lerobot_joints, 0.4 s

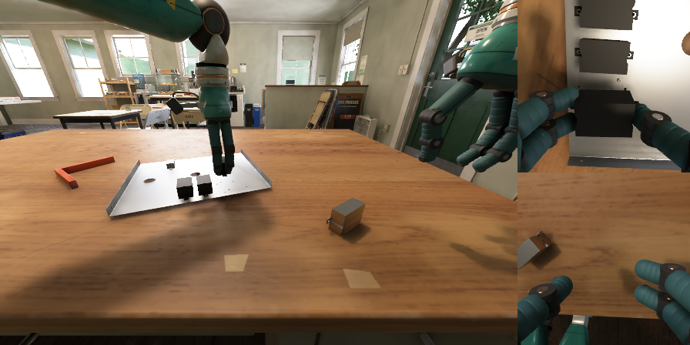R joints 74 85 -45 118 -83 86 -38, 441 -276 126, 0 13 -99, 0 -99 -13, 51, tips 0 -34 146, 12 33 146, -12 33 146. L joints 109 44 -85 81 -86 79 80, 565 82 68, 0 -1 -100, 94 34 0, 39, tips 0 28 145, 12 -28 146, -12 -27 146. Torso joints 407. Base. Head 0 24. Camera 191 0 210, 91 0 -41, 0 -100 0
{"right_j1.pos": 74.4, "right_j2.pos": 84.9, "right_j3.pos": -44.7, "right_j4.pos": 117.7, "right_j5.pos": -83.3, "right_j6.pos": 85.7, "right_j7.pos": -38.4, "right_grip.pos": 40, "right_thumb_x.pos": 0.0, "right_thumb_y.pos": -34.5, "right_thumb_z.pos": 145.5, "right_index_x.pos": 11.5, "right_index_y.pos": 33.2, "right_index_z.pos": 146.5, "right_middle_x.pos": -11.5, "right_middle_y.pos": 33.2, "right_middle_z.pos": 146.5, "left_j1.pos": 108.6, "left_j2.pos": 44.3, "left_j3.pos": -84.8, "left_j4.pos": 80.9, "left_j5.pos": -86.2, "left_j6.pos": 78.7, "left_j7.pos": 79.9, "left_grip.pos": 31, "left_thumb_x.pos": 0.0, "left_thumb_y.pos": 28.1, "left_thumb_z.pos": 145.0, "left_index_x.pos": 11.5, "left_index_y.pos": -27.9, "left_index_z.pos": 146.4, "left_middle_x.pos": -11.5, "left_middle_y.pos": -27.4, "left_middle_z.pos": 146.5, "t1.pos": 407.4, "forward.pos": 0.0, "left.pos": 0.0, "turn_left.pos": 0.0, "pan.pos": 0.0, "tilt.pos": 24.1}

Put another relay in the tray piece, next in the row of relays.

{"right_j1.pos": 74.1, "right_j2.pos": 87.7, "right_j3.pos": -46.0, "right_j4.pos": 118.4, "right_j5.pos": -86.8, "right_j6.pos": 89.8, "right_j7.pos": -39.9, "right_grip.pos": 40, "right_thumb_x.pos": 0.0, "right_thumb_y.pos": -34.8, "right_thumb_z.pos": 145.6, "right_index_x.pos": 11.5, "right_index_y.pos": 32.7, "right_index_z.pos": 146.5, "right_middle_x.pos": -11.5, "right_middle_y.pos": 32.7, "right_middle_z.pos": 146.5, "left_j1.pos": 108.0, "left_j2.pos": 43.8, "left_j3.pos": -85.2, "left_j4.pos": 80.5, "left_j5.pos": -86.8, "left_j6.pos": 78.2, "left_j7.pos": 79.9, "left_grip.pos": 19, "left_thumb_x.pos": 0.0, "left_thumb_y.pos": 18.6, "left_thumb_z.pos": 143.1, "left_index_x.pos": 11.5, "left_index_y.pos": -19.6, "left_index_z.pos": 145.1, "left_middle_x.pos": -11.5, "left_middle_y.pos": -20.2, "left_middle_z.pos": 145.2, "t1.pos": 407.3, "forward.pos": 0.0, "left.pos": 0.0, "turn_left.pos": 0.0, "pan.pos": 0.0, "tilt.pos": 24.2}
